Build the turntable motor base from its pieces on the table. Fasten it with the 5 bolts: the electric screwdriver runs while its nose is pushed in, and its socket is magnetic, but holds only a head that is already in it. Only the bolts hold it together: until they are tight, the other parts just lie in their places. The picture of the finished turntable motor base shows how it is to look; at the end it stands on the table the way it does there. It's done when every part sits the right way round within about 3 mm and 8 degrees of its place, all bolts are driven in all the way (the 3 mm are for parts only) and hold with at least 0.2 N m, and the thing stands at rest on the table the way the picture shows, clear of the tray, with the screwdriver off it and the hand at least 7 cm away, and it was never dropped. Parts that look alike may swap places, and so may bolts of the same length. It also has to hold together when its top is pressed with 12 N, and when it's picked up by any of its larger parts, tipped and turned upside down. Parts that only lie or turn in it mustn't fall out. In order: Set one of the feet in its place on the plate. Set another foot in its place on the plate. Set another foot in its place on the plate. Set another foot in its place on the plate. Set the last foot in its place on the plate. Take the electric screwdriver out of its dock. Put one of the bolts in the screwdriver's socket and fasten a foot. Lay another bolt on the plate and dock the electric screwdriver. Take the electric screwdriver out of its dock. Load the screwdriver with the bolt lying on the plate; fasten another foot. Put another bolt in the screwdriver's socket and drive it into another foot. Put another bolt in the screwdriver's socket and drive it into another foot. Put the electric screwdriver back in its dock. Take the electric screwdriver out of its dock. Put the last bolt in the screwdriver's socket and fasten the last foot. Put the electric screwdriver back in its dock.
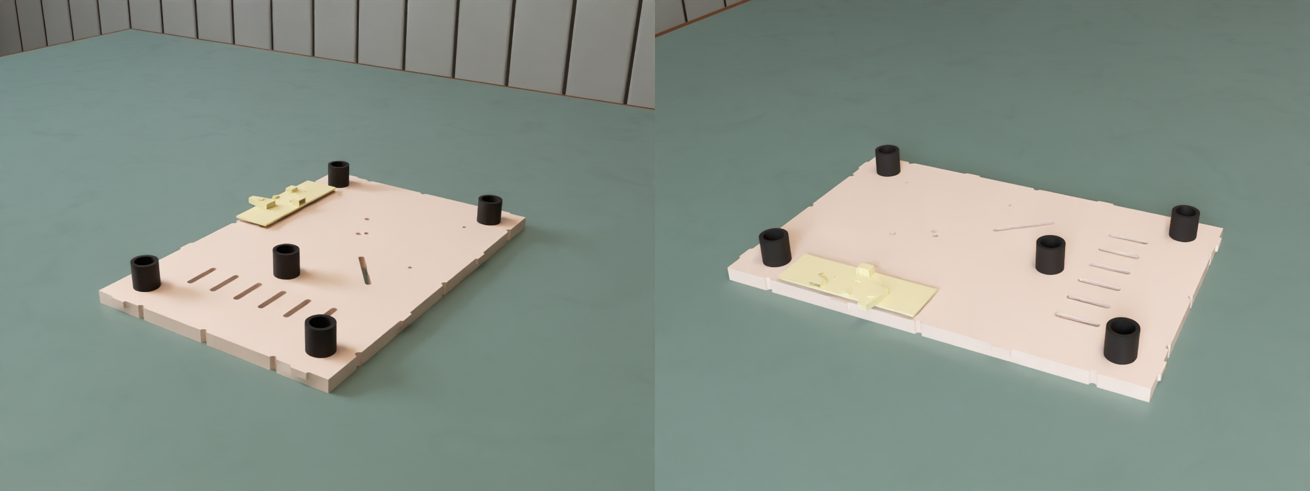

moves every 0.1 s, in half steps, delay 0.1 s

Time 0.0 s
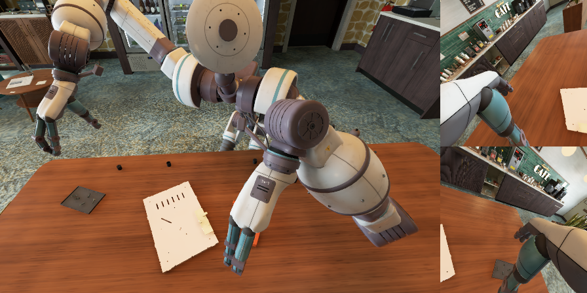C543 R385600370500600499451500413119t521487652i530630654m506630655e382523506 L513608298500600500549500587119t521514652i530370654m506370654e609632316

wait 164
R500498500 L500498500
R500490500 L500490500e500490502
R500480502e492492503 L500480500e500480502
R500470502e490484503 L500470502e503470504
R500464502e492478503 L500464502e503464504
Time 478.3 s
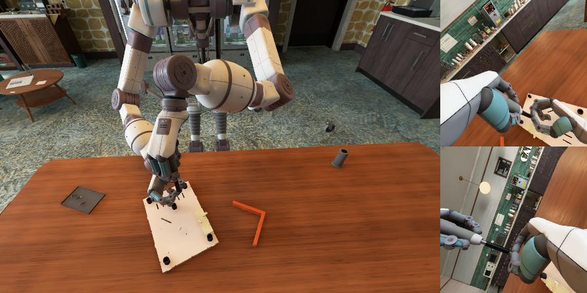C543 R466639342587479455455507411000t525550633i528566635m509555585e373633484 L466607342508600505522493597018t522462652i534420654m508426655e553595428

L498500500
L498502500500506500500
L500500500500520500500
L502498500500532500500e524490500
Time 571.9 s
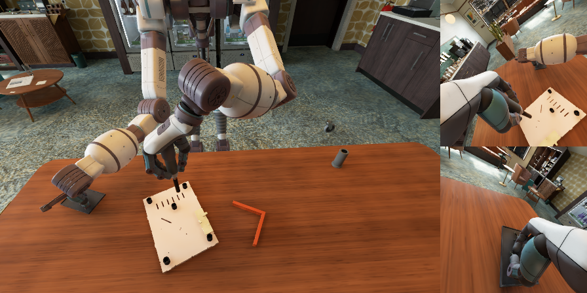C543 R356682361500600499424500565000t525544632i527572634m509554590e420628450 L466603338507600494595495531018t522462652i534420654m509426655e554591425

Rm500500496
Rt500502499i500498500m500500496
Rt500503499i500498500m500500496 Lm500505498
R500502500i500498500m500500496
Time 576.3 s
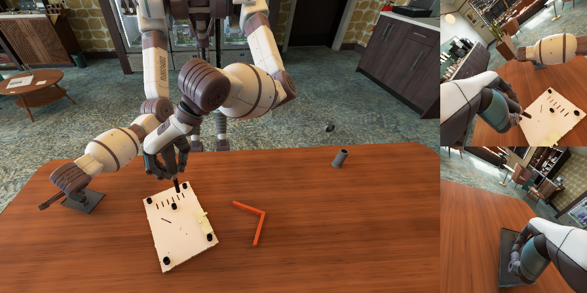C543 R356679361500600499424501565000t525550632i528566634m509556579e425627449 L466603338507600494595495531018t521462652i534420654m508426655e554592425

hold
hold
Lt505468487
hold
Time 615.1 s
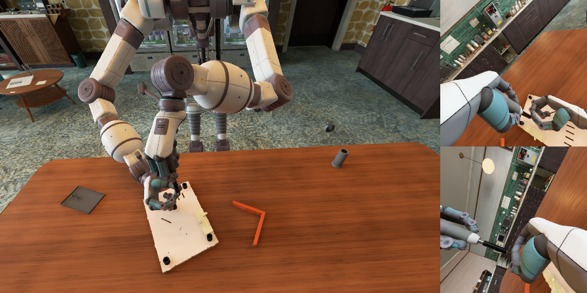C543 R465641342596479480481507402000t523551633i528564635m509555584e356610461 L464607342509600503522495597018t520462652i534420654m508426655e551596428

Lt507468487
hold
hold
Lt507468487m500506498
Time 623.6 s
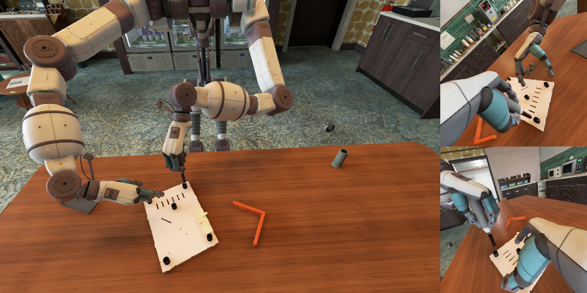C543 R430656359533575558589496455060t521503653i522613655m509554593e356558425 L461639376509600503522495597018t521462652i534420654m508426655e561616448

R486508514485472524500
R486512514485472524500
R486522512487472524500
R491534509489476520500
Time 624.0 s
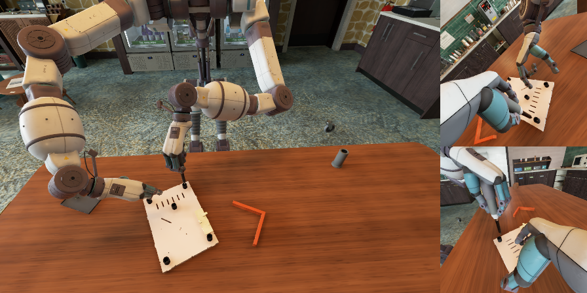C543 R426659362509584554596508472060t521503653i522613655m509554593e359551421 L461639376509600503522495597018t521462652i534420654m508426655e561616448

R497548505494486511500
R498552502
R500544502
R500526500
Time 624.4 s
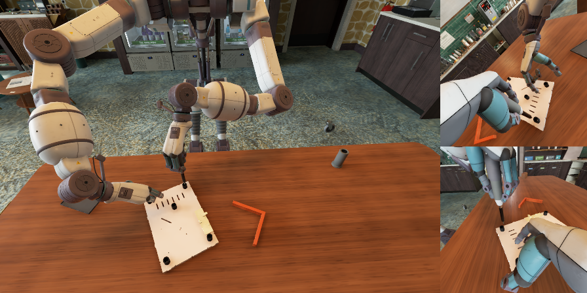C543 R426669362501585552597512478060t521503653i522613655m509554593e364555419 L461639376509600503522495597018t521462652i534420654m508426655e562617448

hold
hold
L500498502
hold
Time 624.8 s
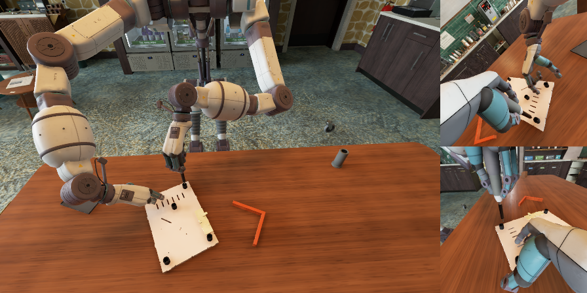C543 R426670362501585552597512478060t521503653i522613655m509554593e364556419 L461639376509600503522495597018t521462652i534420654m508426655e561616448

hold
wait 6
Lt507468487
hold
hold
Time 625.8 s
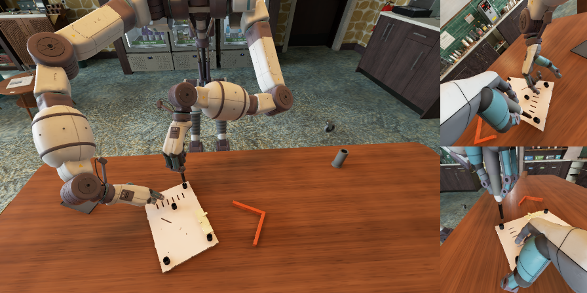C543 R426670362501585552597512478060t521503653i522613655m509554593e364556419 L461639376509600503522495597018t522462652i534420654m508426655e562616448

Lt506468487
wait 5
Lt505468487
hold
hold
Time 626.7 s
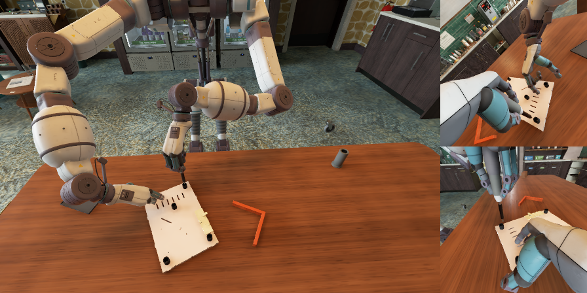C543 R426670362501585552597512478060t521503653i522613655m509554593e364556419 L461639376509600503522495597018t522462652i534420654m508426655e562616448

hold
hold
hold
hold
hold
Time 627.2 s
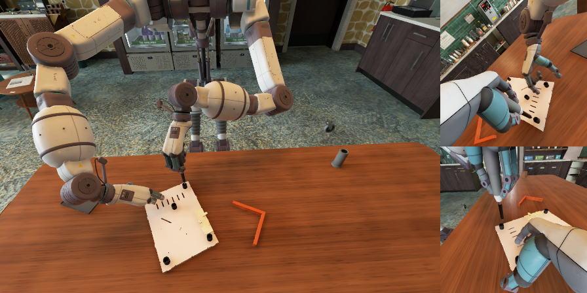C543 R426670362501585552597512478060t521503653i522613655m509554593e364556419 L461639376509600503522495597018t521462652i534420654m508426655e562616448

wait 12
L500500502
L501504504500500502500
L499508506
L497508508500500502500
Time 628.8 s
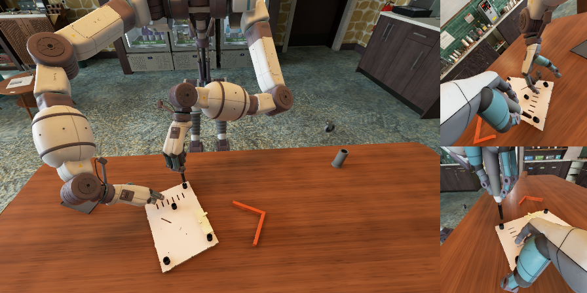C543 R426670362501585552597512478060t521503653i522613655m509554593e364556419 L461640376508600503522495597018t521462652i534420654m508426655e562617449

L495506507e504500501
L497506505
L498506502
L500508502
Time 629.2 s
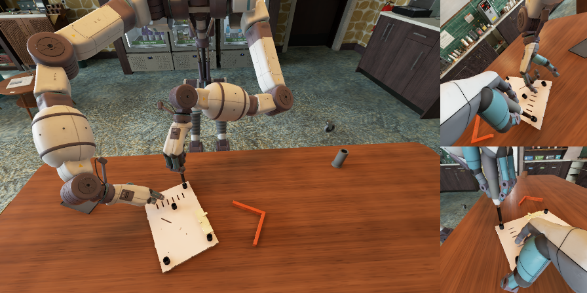C543 R426670362501585552597512478060t521503653i522613655m509554593e364556419 L460642377508600504522495597018t521462652i534420654m508426655e562617450

L500510502
L500510502
L500510500
L500508500
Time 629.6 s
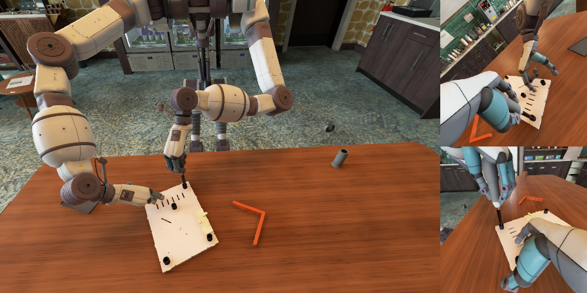C543 R426670362501585552597512478060t521503653i522613655m509554593e364556419 L460644378508600504522495597018t521462652i534420654m508426655e562618451

L500506500m501506497
L498504502
L500504500
hold
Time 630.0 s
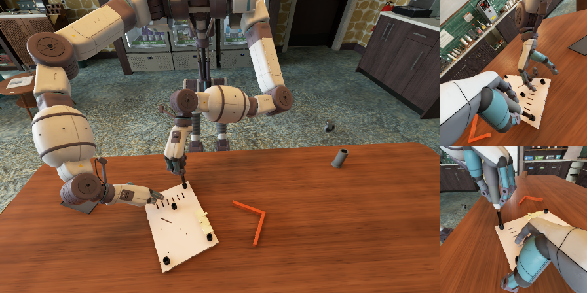C543 R426670362501585552597512478060t521503653i522613655m509554593e364556419 L460646378508600504522495597018t521462652i534420654m509426655e562619451

L500502500
L500502500
hold
L500502500
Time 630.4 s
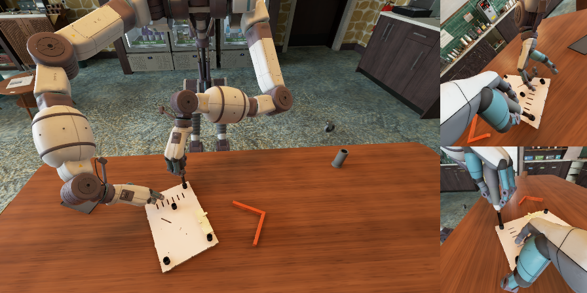C543 R426670362501585552597512478060t521503653i522613655m509554593e364556419 L460647378508600504522495597018t521462652i534420654m509426655e562619452

L500502502
L500504502
L500502500
L500502500
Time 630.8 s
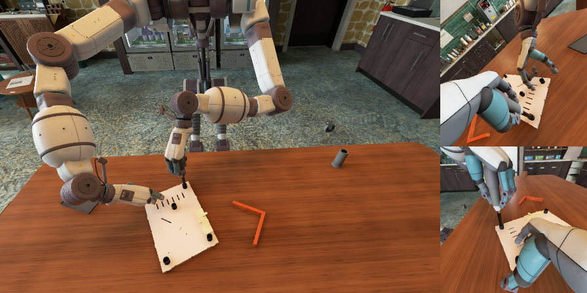C543 R426670362501585552597512478060t521503653i522613655m509554593e364556419 L460648378508600504522495597018t521462652i534420654m509426655e563619452

L500502500
L500502500
L500502500
L500502500
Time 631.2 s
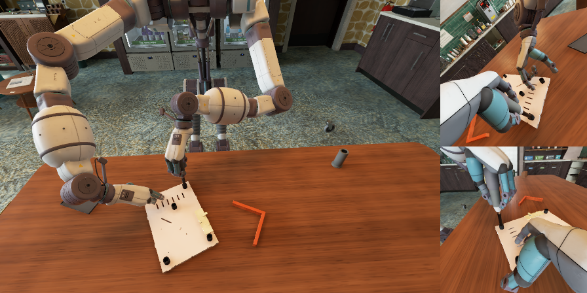C543 R426670362501585552597512478060t521503653i522613655m509554593e364556419 L460648378508600504522495597018t521462652i534420654m509426655e563619452

hold
L500502500
L500498500t506468487
hold
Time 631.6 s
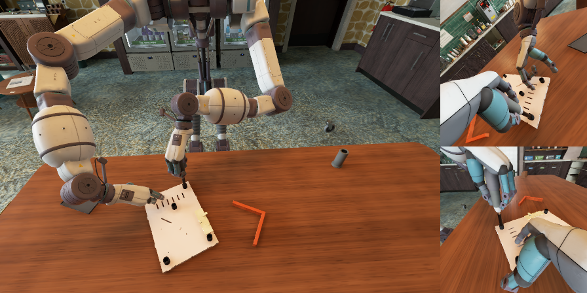C543 R426670362501585552597512478060t521503653i522613655m509554593e364556419 L460649378508600504522495597018t521462652i534420654m509426655e563620452

hold
hold
Lt507468487
hold
hold
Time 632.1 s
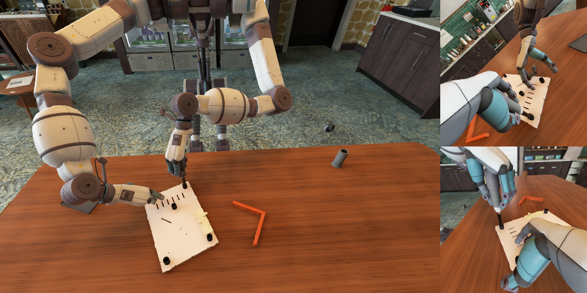C543 R426670362501585552597512478060t521503653i522613655m509554593e364556419 L460649378508600504522495597018t521462652i534420654m509426655e563620452

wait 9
L500504500
L498508500
L500512502
L500514502m499506498
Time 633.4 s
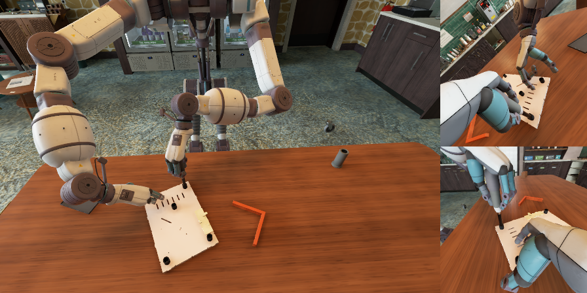C543 R426670362501586552597512478060t521503653i522613655m509554593e364556419 L460649378508600504522495597018t522462652i534420654m509426655e562620453

L500510500
hold
hold
hold
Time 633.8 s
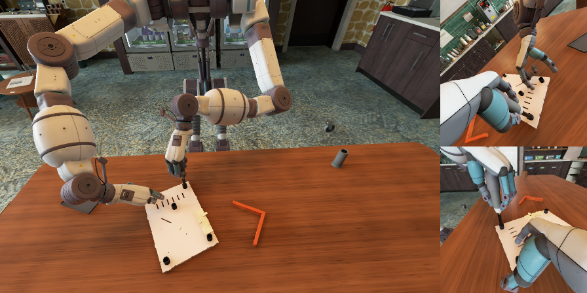C543 R426670363501585552597512478060t521503653i522613655m509554593e364556419 L460650378508600503522495597018t522462652i534420654m508426655e562620453

L500508500
hold
hold
hold
